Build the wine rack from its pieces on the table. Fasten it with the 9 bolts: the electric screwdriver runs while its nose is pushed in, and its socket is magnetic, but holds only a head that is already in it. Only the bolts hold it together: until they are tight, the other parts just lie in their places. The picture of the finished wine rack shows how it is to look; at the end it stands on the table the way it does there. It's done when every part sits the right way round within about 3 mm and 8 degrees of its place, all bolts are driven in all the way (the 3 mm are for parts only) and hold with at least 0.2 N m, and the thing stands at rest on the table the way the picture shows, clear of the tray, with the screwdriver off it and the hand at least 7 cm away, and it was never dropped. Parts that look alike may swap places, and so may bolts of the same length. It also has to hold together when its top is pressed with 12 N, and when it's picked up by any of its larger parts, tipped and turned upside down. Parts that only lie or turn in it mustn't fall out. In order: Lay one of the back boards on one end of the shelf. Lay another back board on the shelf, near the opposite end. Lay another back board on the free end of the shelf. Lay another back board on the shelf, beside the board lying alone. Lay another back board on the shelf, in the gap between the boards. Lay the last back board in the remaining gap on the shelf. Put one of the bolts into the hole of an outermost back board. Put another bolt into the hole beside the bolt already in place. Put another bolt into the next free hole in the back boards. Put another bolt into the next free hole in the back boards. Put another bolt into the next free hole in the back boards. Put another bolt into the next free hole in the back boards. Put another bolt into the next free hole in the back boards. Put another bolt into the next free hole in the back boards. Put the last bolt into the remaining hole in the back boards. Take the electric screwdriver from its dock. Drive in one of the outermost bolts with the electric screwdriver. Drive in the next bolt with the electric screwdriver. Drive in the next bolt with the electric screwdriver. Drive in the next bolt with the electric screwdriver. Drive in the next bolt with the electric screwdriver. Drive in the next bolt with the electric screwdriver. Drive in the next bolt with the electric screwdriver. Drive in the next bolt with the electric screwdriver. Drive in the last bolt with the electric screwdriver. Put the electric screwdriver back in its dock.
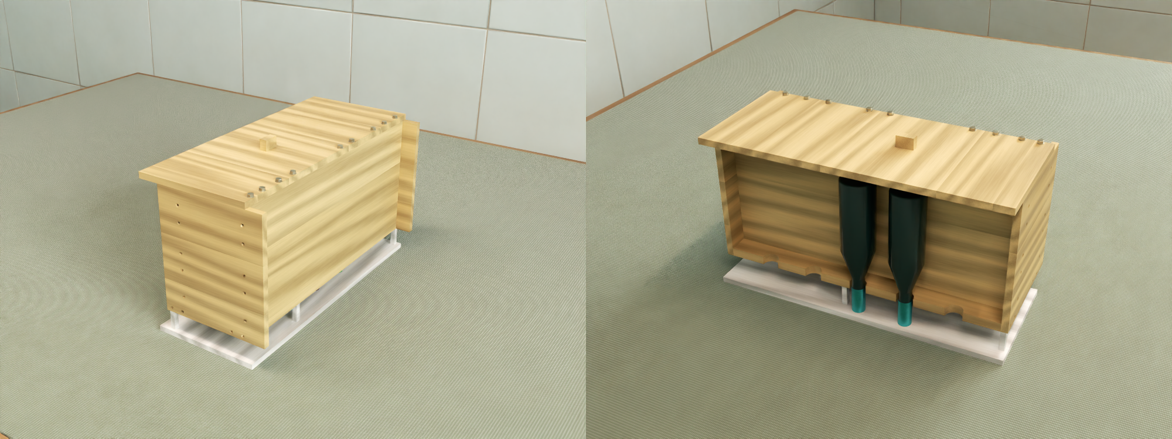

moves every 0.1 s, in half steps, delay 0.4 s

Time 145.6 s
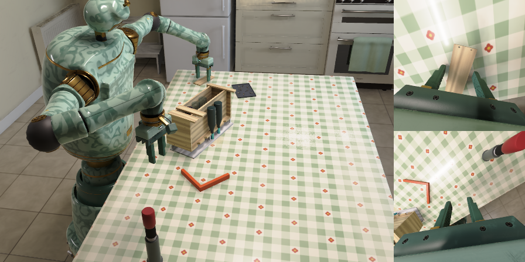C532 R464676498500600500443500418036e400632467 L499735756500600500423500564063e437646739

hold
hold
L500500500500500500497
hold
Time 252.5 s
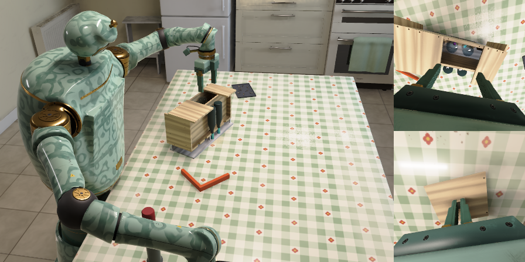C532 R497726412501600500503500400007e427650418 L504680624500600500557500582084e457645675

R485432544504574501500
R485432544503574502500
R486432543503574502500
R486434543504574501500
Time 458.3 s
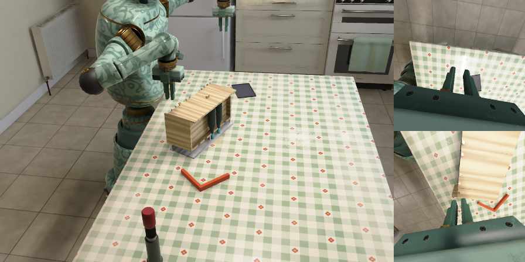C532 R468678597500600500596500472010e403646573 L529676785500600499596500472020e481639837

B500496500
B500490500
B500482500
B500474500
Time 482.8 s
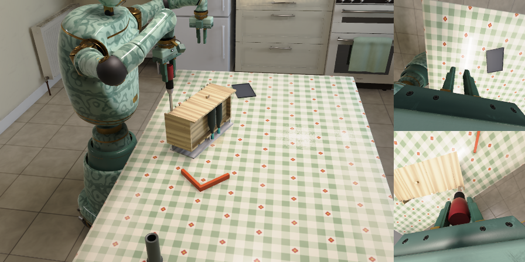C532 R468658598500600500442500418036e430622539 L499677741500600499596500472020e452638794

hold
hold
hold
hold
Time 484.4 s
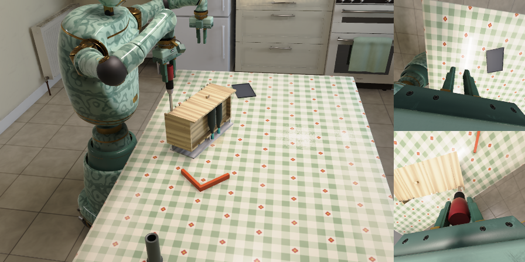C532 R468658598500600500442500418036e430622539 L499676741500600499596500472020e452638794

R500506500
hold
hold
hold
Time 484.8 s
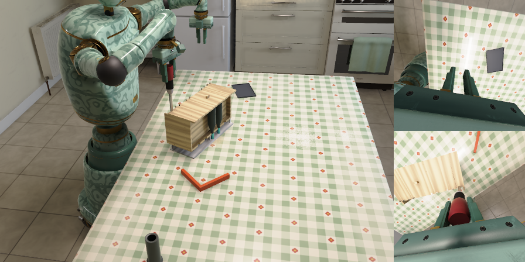C532 R468658598500600500443500418036e430622539 L499676741500600499596500472020e452638794

hold
hold
hold
hold
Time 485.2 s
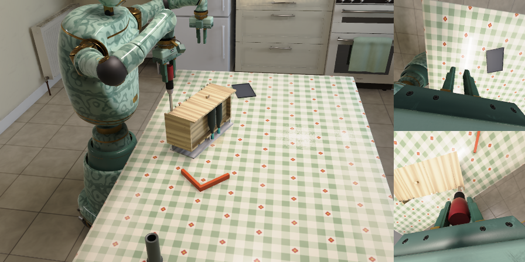C532 R468658598500600500442500418036e430622539 L499676741500600499596500472020e452638794

hold
Re506518499
hold
hold
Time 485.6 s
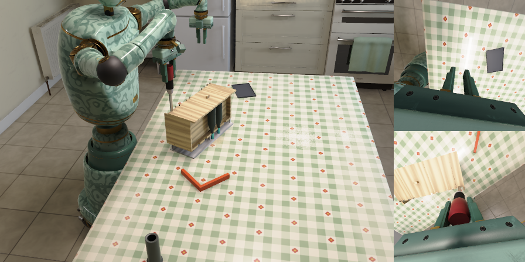C532 R468658598500600500442500418036e430622539 L499676741500600499596500472020e452638794

hold
hold
hold
hold
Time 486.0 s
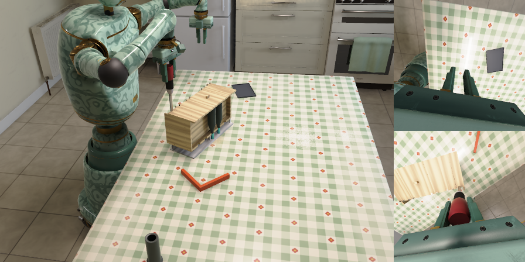C532 R468658598500600500442500418036e431624539 L499676741500600499596500472020e452638794

hold
hold
hold
hold
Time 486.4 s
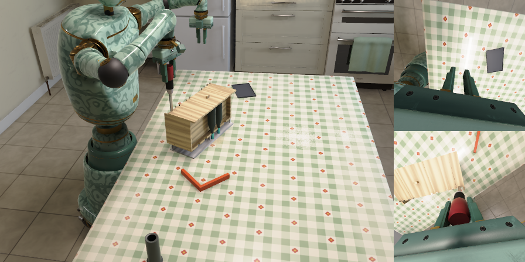C532 R468658598500600500442500418036e431624539 L499676741500600499596500471020e452638794

hold
hold
hold
hold
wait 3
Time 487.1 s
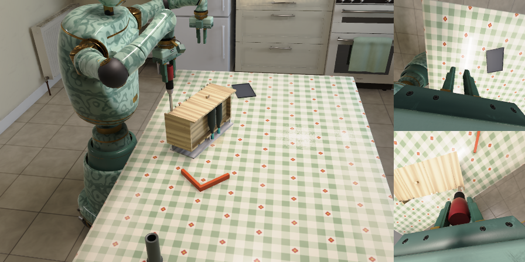C532 R468658598500600500442500418036e431624539 L499676741500600499596500472020e452638794

hold
hold
hold
hold
hold
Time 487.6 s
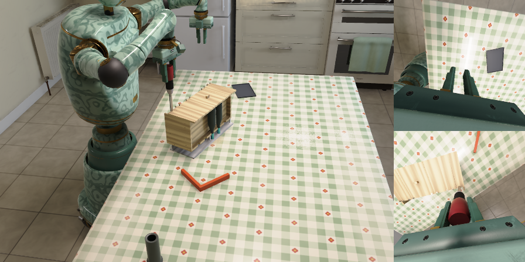C532 R468658598500600500442500418036e431624539 L499676741500600499596500472020e452638794

hold
hold
hold
hold
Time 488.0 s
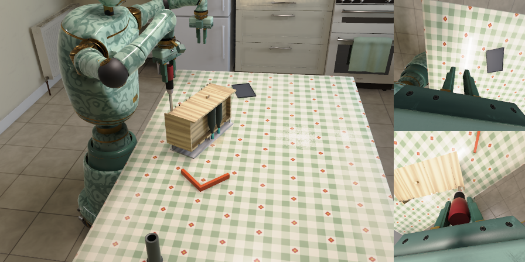C532 R468658598500600500442500418036e431624539 L499676741500600499596500472020e452638794

hold
hold
hold
hold
hold
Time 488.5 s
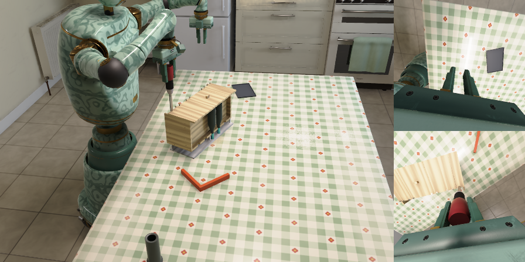C532 R468658598500600500442500418036e431624539 L499676741500600499596500472020e452638794

hold
hold
hold
hold
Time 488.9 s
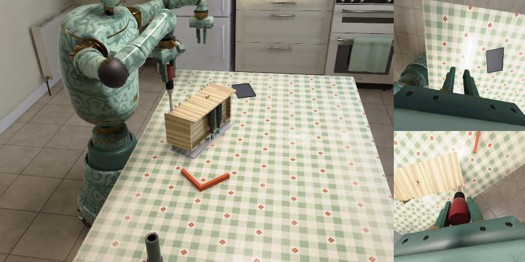C532 R468658598500600500442500418036e431624539 L499676741500600499596500472020e452638794

hold
hold
hold
hold
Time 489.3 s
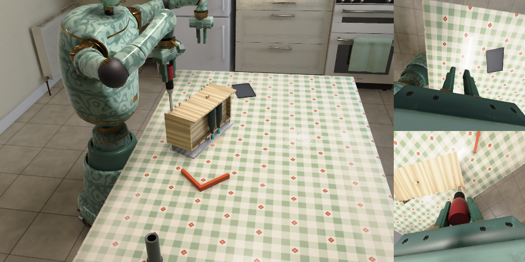C532 R468658598500600500442500418036e431624539 L499676741500600499596500472020e452638794

hold
R500498500
R500484500
R502478507
R508476516
R514484524
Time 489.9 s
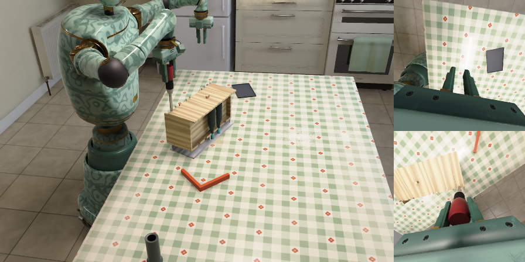C532 R468658598500600500442500418036e431624539 L499677741500600499596500472020e452638794

R517492527
R514500521
R504506511
R499506504
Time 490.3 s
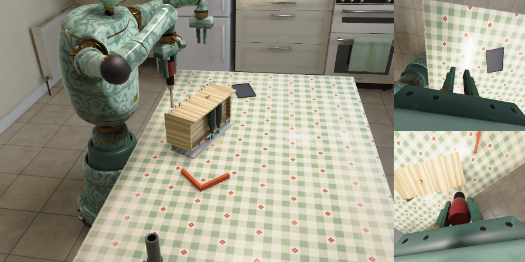C532 R470654601500600500443500418036e434621542 L499676741500600500596500472020e452638794

R497504500
R498504499
R498506499
R498506499
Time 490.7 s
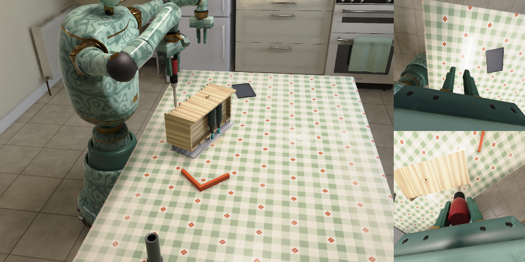C532 R472655604500600500442500418036e437621544 L499676741500600500596500471020e452638794

R500508497
R500508497
R500510497
hold
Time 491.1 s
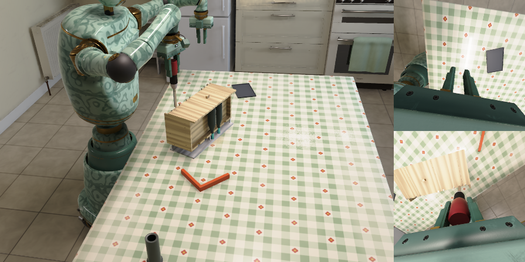C532 R472656604500600500442500418036e437622544 L499676741500600499596500472020e452638794

hold
hold
hold
hold
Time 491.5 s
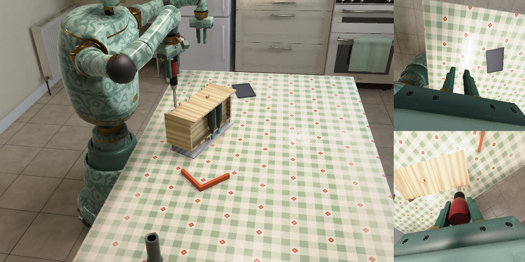C532 R472657603500600500442500418036e437622543 L499677741500600499596500472020e452638794

hold
hold
hold
hold
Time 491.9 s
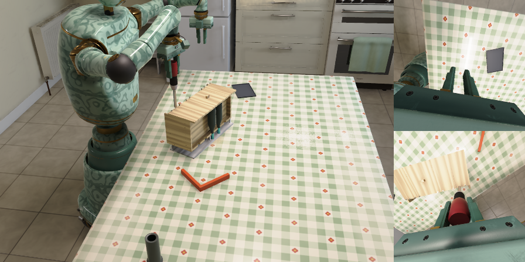C532 R472657603500600500442500418036e437622543 L499677741500600499596500472020e452638794

hold
hold
R500506500
hold
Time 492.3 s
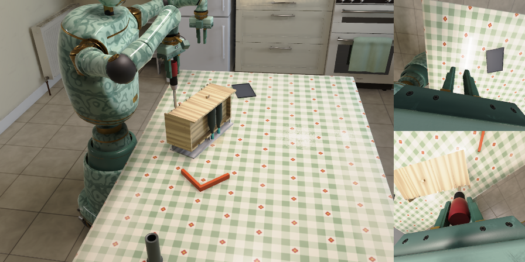C532 R472657603500600500442500418036e437622543 L499677741500600499596500472020e452638794

hold
hold
hold
R502506501
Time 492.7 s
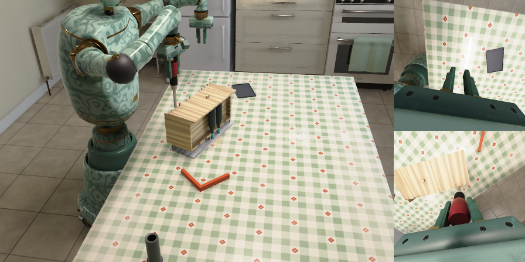C532 R472657604500600500442500418036e437622543 L499676741500600499596500472020e452638794

hold
R499504502
hold
R498506499
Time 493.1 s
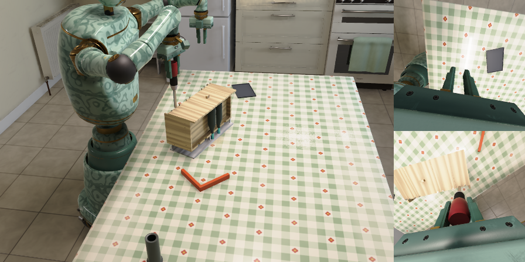C532 R472657604500600500442500418036e437622543 L499676741500600499596500471020e452638794

R498506499
hold
R500504497
R501506498
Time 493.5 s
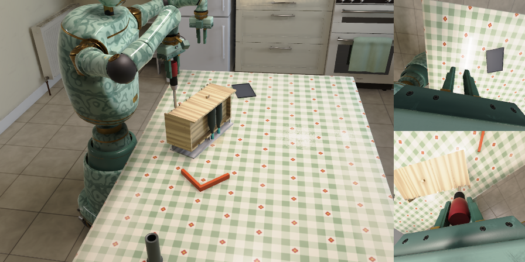C532 R472657604500600500442500418036e437622543 L499676741500600499596500472020e452638794

hold
hold
R500504500
hold
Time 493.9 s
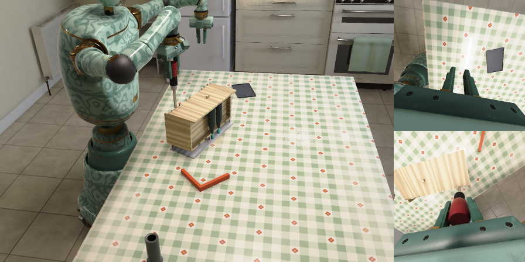C532 R472657603500600500442500418036e437623543 L499676741500600499596500472020e452638794

R500506500
hold
hold
hold
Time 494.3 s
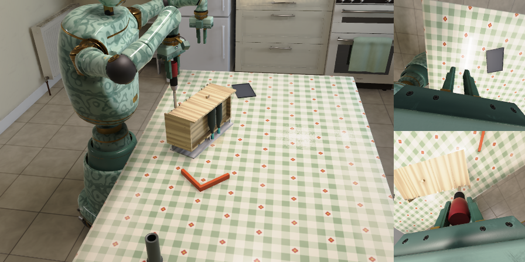C532 R472657603500600500442500418036e437623543 L499677741500600499596500472020e452638794

hold
R500506500
hold
hold
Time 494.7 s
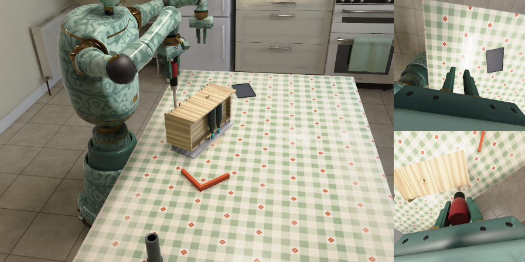C532 R472657603500600500442500418036e437623543 L499676741500600499596500472020e452638794

hold
hold
R500506500
hold
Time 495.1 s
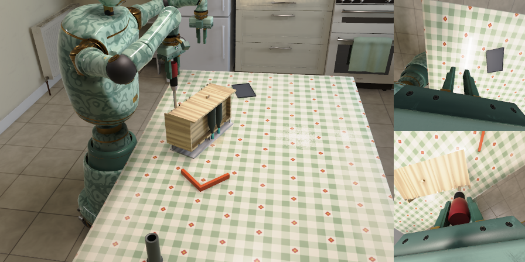C532 R472658604500600500442500418036e437623543 L499676741500600499596500472020e452638794

hold
hold
hold
R500506500
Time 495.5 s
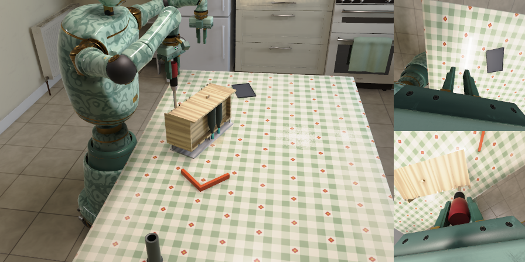C532 R472658604500600500442500418036e437623543 L499676741500600499596500472020e452638794

hold
hold
hold
hold
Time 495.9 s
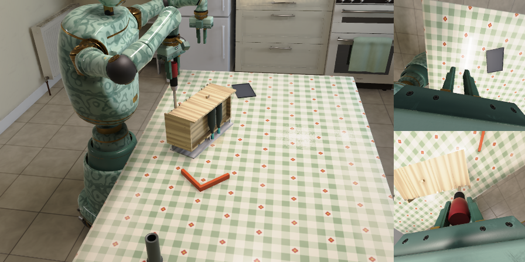C532 R472658604500600500442500418036e437623543 L499676741500600499596500472020e452638794

R500506500
hold
hold
hold
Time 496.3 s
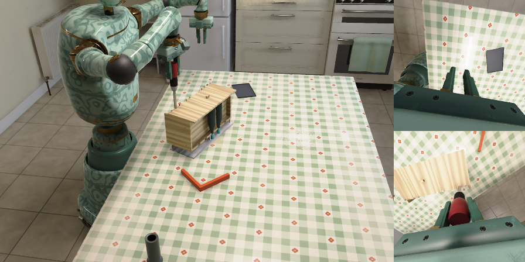C532 R472658604500600500442500418036e437623543 L499676741500600499596500472020e452638794

R500506500
hold
hold
hold
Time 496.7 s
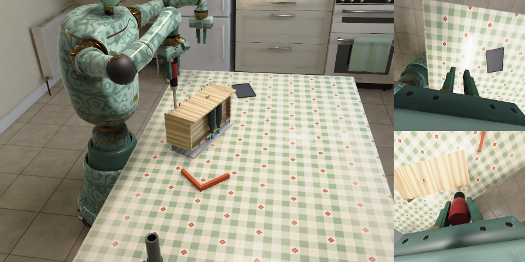C532 R472658604500600500443500418036e437623543 L499676741500600499596500472020e452638794

hold
hold
hold
hold
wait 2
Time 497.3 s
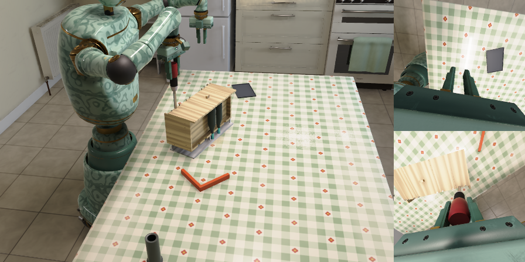C532 R472658604500600500442500418036e437623543 L499676741500600499596500472020e452638794

hold
R500506500
hold
hold
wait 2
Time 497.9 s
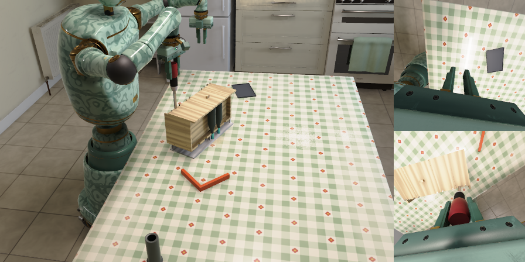C532 R472658604500600500442500418036e437623543 L499676741500600499596500472020e452638794

hold
Re494494498
Le500502500
hold
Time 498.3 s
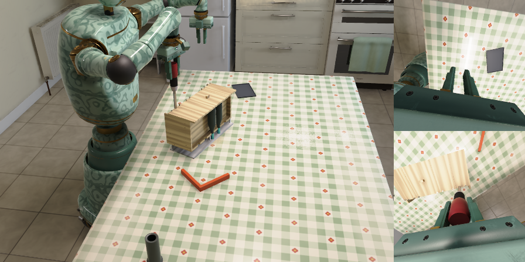C532 R472658604500600500442500418036e437623543 L499676741500600499596500472020e452638794

hold
hold
hold
hold
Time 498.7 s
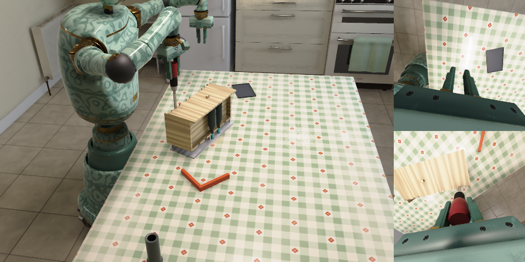C532 R472658604500600500442500418036e437623543 L499677741500600499596500472020e452639794

R500504500
R500490500
R502478501
R507478511
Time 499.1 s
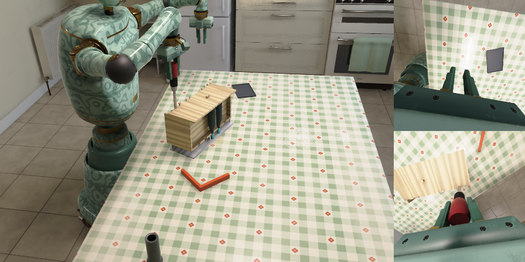C532 R472658604500600500442500418036e437622543 L499676741500600499596500472020e452638794

R509480520
R514490524
R515498522
R508504512
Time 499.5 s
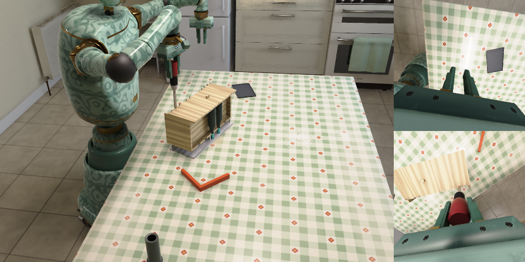C532 R472656604500600500442500418036e437620544 L499677741500600500596500471020e452638794

R502506504
R499506502
R499504502
R499504502
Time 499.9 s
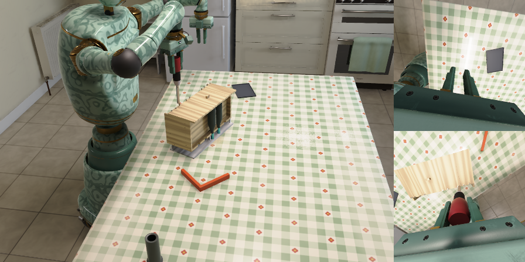C532 R476654609500600500443500418036e441620548 L499677741500600500596500472020e452638794

R498504499
R498504499
R498508499
R500510500
